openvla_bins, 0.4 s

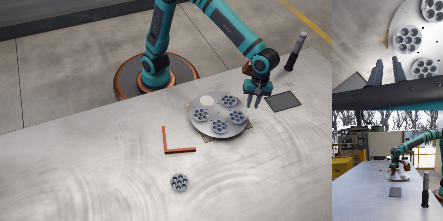R 379 -25 1251, -2 74 67, -99 -9 6, 22. Base. Camera 1046, 0 -63 -78

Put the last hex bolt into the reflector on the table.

183 100 162 87 104 95 51 128 128 128
